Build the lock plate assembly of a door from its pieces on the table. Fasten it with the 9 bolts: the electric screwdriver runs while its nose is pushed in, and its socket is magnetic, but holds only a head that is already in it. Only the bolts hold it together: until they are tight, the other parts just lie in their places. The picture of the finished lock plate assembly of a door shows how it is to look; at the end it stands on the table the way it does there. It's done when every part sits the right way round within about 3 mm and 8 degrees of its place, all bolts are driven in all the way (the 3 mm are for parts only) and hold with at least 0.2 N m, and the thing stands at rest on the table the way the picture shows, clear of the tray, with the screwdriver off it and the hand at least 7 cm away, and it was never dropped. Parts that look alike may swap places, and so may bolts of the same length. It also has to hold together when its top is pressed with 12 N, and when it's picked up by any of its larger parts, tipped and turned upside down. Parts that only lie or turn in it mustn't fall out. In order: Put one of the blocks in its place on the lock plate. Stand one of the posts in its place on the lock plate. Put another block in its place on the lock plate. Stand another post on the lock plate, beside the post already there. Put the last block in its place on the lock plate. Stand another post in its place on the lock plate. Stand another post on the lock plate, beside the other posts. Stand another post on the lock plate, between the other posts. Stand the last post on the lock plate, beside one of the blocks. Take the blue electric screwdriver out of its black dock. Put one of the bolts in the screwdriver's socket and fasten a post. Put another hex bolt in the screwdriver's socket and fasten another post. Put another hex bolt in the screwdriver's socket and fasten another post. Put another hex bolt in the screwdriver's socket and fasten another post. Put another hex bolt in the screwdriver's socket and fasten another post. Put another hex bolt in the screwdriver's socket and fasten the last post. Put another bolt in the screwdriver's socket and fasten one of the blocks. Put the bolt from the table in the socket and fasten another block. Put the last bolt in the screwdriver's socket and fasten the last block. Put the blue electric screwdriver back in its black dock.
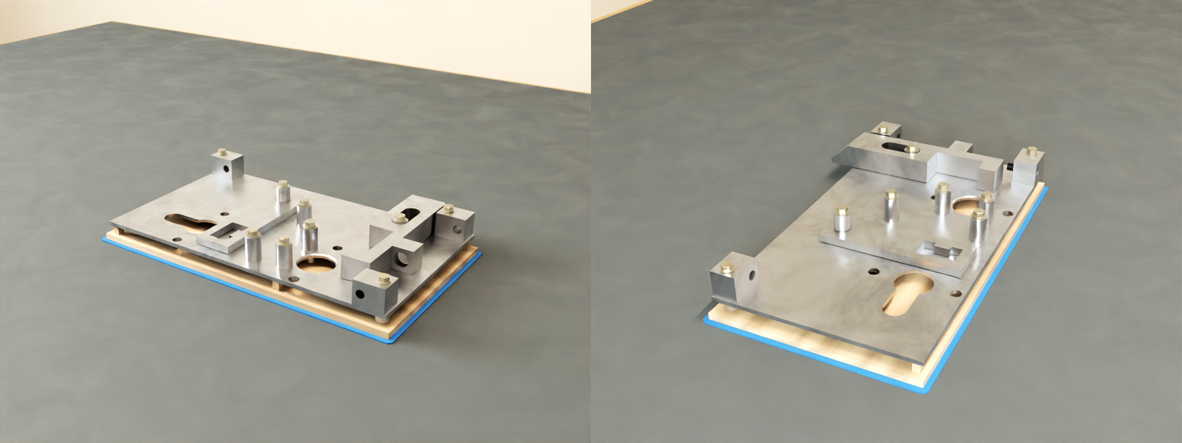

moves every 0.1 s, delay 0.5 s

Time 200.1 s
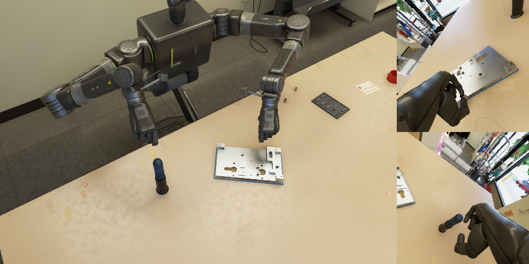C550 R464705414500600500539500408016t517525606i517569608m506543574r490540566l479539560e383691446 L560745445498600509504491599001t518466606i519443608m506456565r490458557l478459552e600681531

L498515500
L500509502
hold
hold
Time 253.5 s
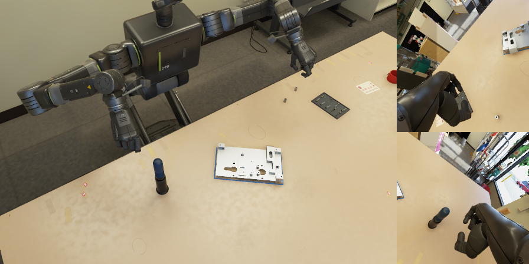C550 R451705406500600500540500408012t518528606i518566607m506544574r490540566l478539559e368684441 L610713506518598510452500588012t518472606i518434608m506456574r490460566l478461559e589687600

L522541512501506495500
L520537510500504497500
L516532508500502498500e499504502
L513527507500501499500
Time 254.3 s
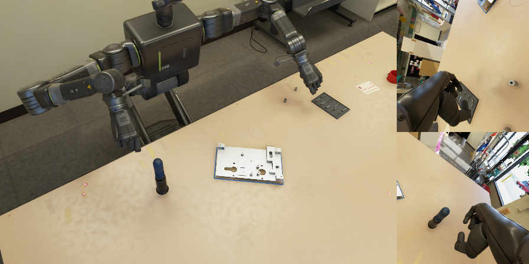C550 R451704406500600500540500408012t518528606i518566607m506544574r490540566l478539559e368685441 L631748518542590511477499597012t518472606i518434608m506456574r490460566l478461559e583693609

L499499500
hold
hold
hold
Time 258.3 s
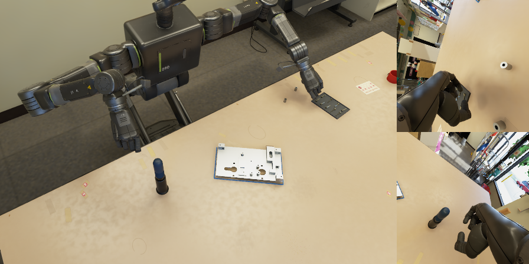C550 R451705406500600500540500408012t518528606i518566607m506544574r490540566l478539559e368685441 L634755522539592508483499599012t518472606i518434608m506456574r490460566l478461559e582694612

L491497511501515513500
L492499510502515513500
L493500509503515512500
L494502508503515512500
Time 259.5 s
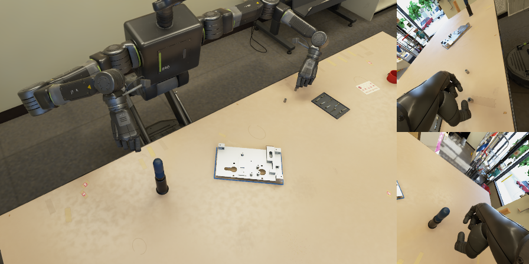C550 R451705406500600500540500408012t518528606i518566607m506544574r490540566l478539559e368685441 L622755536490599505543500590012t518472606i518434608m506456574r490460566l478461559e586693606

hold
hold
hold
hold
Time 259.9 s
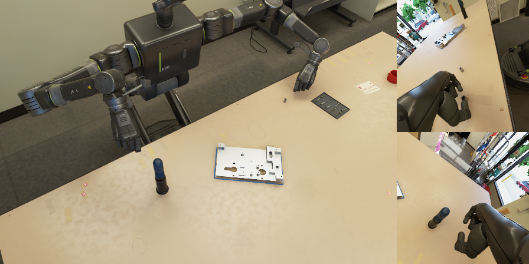C550 R451704406500600500540500408012t518528606i518566607m506544574r490540566l478539559e368685441 L621760537487599507546500589012t518472606i518434608m506456574r490460566l478461559e588693603

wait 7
L500500500
L500502501
L501505501
L501506501
L500506500
hold
hold
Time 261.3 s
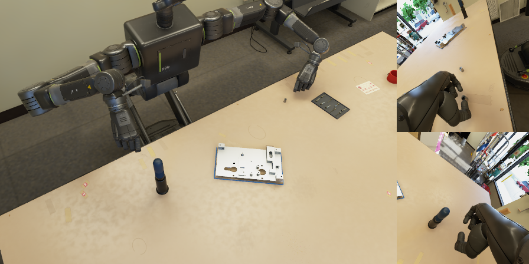C550 R451705406500600500540500408012t518528606i518566607m506544574r490540566l478539559e368685441 L621761537487599507546500589012t518472606i518434608m506456574r490460566l478461559e588693603

Li500501500
Lt500495500i500505500
hold
Li501505500
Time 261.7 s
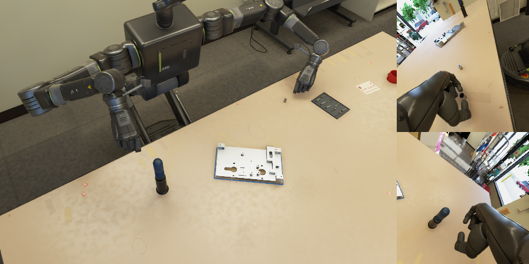C550 R451705406500600500540500408012t518528606i518566607m506544574r490540566l478539559e368685441 L622763537487599507546500589012t518472606i518434608m506456574r490460566l478461559e588693602

Lt500498500i501505500
Li501505500
Lt500498500i500505500
Lt500497500i500501499
Lt500499499i500502498m500500499
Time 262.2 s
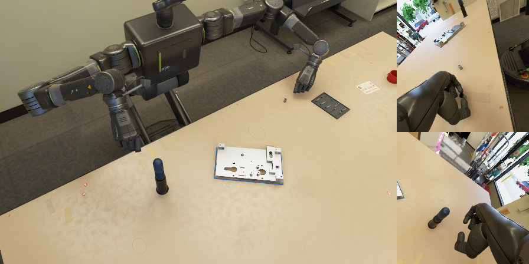C550 R451705406500600500540500408012t518528606i518566607m506544574r490540566l478539559e368685441 L622763537487599507546500589006t518468606i518438608m506456574r490460566l478461559e588693602

Lm500500497r500500498l501499498
Lt500499499i500504499r500500497
Lm500500497l501500497
Lm500500497r500500497l500500498
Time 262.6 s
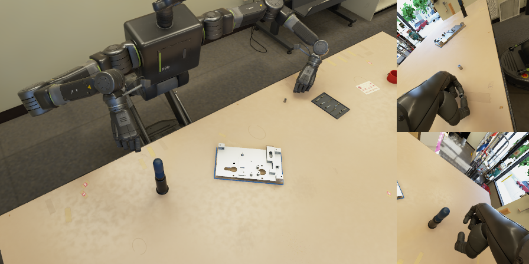C550 R451705406500600500540500408012t518528606i518566607m506544574r490540566l478539559e368685441 L622763537487599507546500589002t518467607i518442609m506456574r490460566l478461559e588693602

Lr500499498l500500498
Lr500499498
Lm500500499l500499499
hold
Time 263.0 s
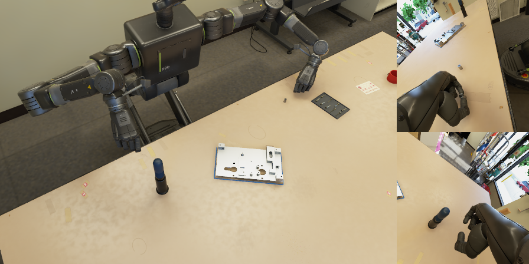C550 R451705406500600500540500408012t518528606i518566607m506544574r490540566l478539559e368685441 L622763537487599507546500589002t517467606i518443608m507456571r490460563l479461557e588693602

hold
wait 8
L500493500
L500485499500500499500
L498478496499500497500
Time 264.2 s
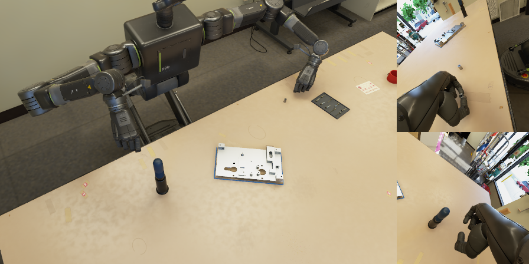C550 R451705406500600500540500408012t518528606i518566607m506544574r490540566l478539559e368685441 L622763537487599507546500589002t517466606i518443608m507456568r490459561l479460555e588693602

L495475493497499494500
L491477485495497489500
L488482477493496485500
L485486469492496483500e490506514
L482489465492495483500
L479492460493495483500
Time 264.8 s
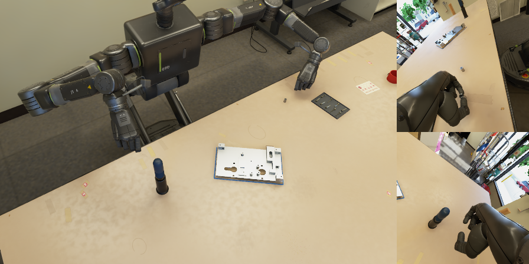C550 R452705406500600500540500408012t518528606i518566607m506544574r490540566l478539559e368685441 L621757536490599506546499589002t517466606i518443608m507456568r490459561l479460555e586693606

L478494458493495483500
L476497457493495482500
L475498456493496482500
L475500455494496483500
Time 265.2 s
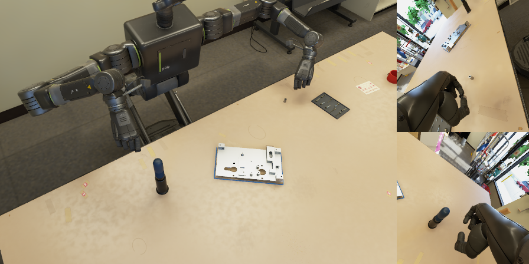C550 R451705406500600500540500408012t518528606i518566607m506544574r490540566l478539559e368686440 L617750525512599496540499592002t517466606i518443608m507456568r490459561l479460555e582694612

L476501456494496483500e521493465
L477503456494496483500
L476505456495496483500e524494445
L477510457496496484500
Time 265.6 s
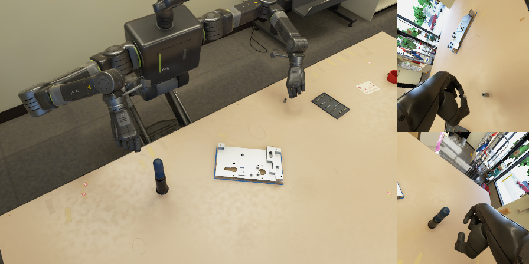C550 R451704406500600500540500408012t518528606i518566607m506544574r490540566l478539559e368686440 L609748507537592489533498594002t517466606i518443608m507456568r490459561l479460555e585693608

L481508459495496484500
L484513469496496487500
L489519480497497490500
L494520489498498493500
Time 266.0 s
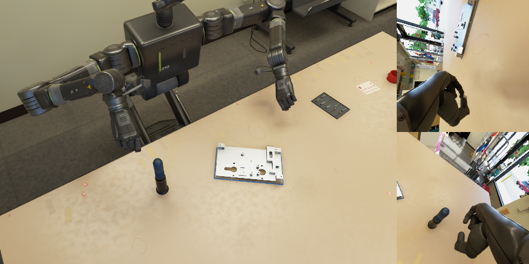C550 R451704406500600500540499408012t518528606i518566607m506544574r490540566l478539559e368685441 L599749488559580485527499596001t517466606i518443608m507456568r490459561l479460555e594691590

L498519496
L499513500
L500505501
hold
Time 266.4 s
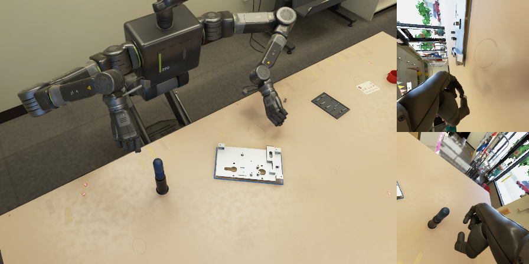C550 R451705406500600500540500408012t518528606i518566607m506544574r490540566l478539559e368685441 L592754473574565484522499598001t517466606i518443608m507456568r490459561l479460555e598695567

L500499501
hold
hold
L500500501
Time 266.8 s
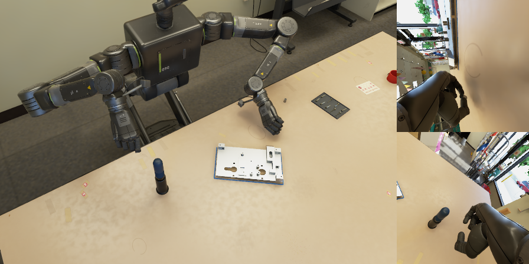C550 R451705406500600500540500408012t518528606i518566607m506544574r490540566l478539559e368685441 L591761471577562485520499598001t517466606i518443608m507456568r490459561l479460555e598699563

L499501501
L499502501
L500503502
Li500501499
L500501501t500501500i500501500
Li500499500
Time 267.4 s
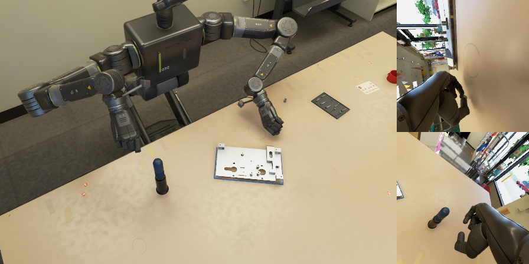C550 R451705406500600500540500408012t518528606i518566607m506544574r490540566l478539559e368685441 L591761471577562485520499598001t517466606i518443608m507456568r490459561l479460555e598699563

Lt500502500i500498500
Lt500503500i500497500
Lt500504501i499497500
Lt500504500i499493499m500500502r500500502l500500502
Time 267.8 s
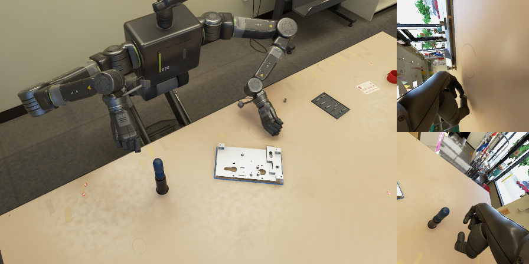C550 R451705406500600500540500408012t518528606i518566607m506544574r490540566l478539559e368685441 L591762471577562485520499598002t517466606i518443608m507456568r490459561l479460555e598699563

Lt500501500i499495499m500500504l500501503
Lm500500505
Lr500500502l500501503
Lr500500502
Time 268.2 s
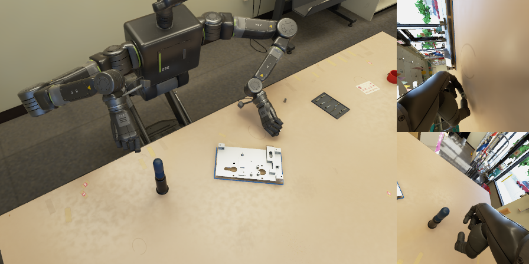C550 R451705406500600500540500408012t518528606i518566607m506544574r490540566l478539559e368685441 L591762471577562485520499598007t517470607i518440609m507456568r490459561l479460555e598699563

Lr500500502
Lm500500501r500500502
Lr500501501
Lr500501501
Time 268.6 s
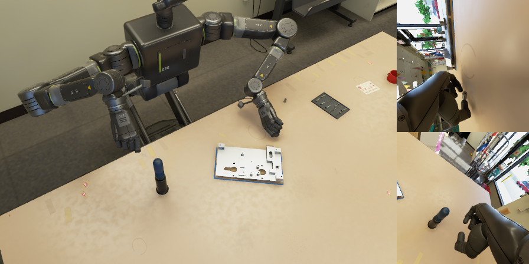C550 R451705406500600500540500408012t518528606i518566607m506544574r490540566l478539559e368685441 L591762471577562485520499598010t517471607i517435608m507456573r490459564l478461559e598699563

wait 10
Lt500501500
L500493501t500502500i500498500
L500484500
L500481500501500504500i500499500e501487505
L500485501502499510500
L501491501503499515500
L501494501503499518500
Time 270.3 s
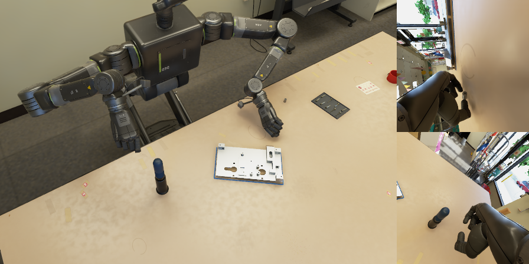C550 R451705406500600500540500408012t518528606i518566607m506544574r490540566l478539559e368685441 L591762471577562485521499598011t518472607i517435608m507456574r490460566l478461559e598699563

L502495501503498519500
L501496501503498519500
L501496501503498519500
L501497501503499520500
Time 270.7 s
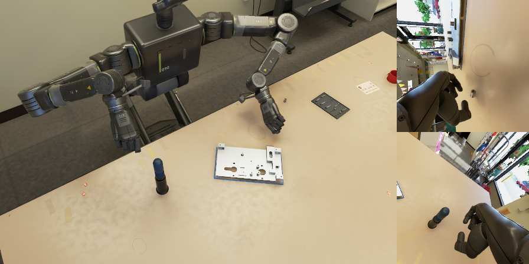C550 R451705406500600500540500408012t518528606i518566607m506544574r490540566l478539559e368685441 L591756471569571487520499598013t518473607i517433608m507456574r490460566l478461559e599694566

L501498501503499520500
L501499501503498519500
L501499501503498519500e500493499
L501499501503498520500
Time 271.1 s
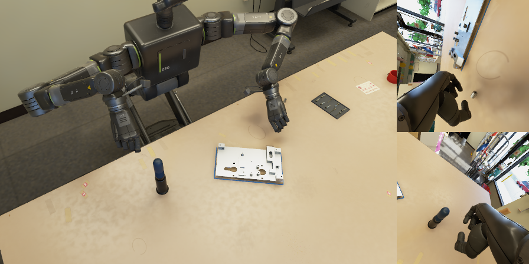C550 R451705406500600500540500408012t518528606i518566607m506544574r490540566l478539559e368685441 L590755471547588492518499598013t518473607i517433608m507456574r490460566l478461559e598691570

L501499501503499520500
L501499501503499520500
L500500501503498520500
L500500501502498520500
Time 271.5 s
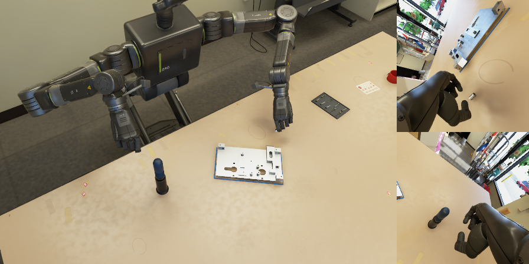C550 R451705406500600500540500408012t518528606i518566607m506544574r490540566l478539559e368686440 L590756472521598497516499599013t518473607i517433608m507456574r490460566l478461559e598688571

L500501502502498519500
L500502502502499519500
L500503501502499519500
L501505501502499518500
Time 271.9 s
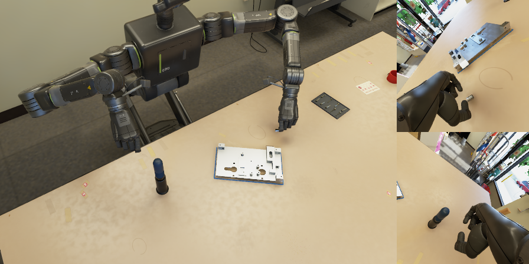C550 R451705406500600500540500408012t518528606i518566607m506544574r490540566l478539559e368686440 L590756472496600501514499599013t518473607i517433608m507456574r490460566l478461559e598688570

L500508501501499514500
L499511500501499508500
L499510500500499504500
L499504500
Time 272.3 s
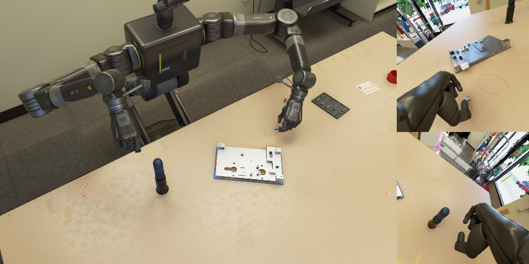C550 R451705406500600500540500408012t518528606i518566607m506544574r490540566l478539559e368686440 L589757472465594504512500599013t518473607i517433608m507456574r490460566l478461559e599694568

hold
hold
hold
hold
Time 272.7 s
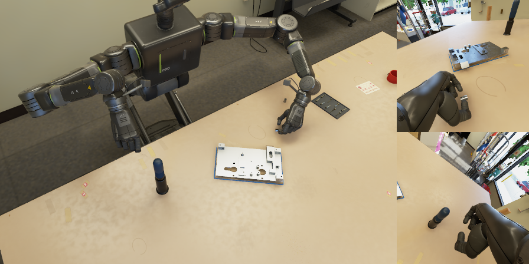C550 R451705406500600500540500408012t518528606i518566607m506544574r490540566l478539559e368686440 L589761472452587505511500599013t518473607i517433608m507456574r490460566l478461559e599698565

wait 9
L500501501501501500500
L501503501501502500500
L501506500
L501506500
L500505501
L499504501
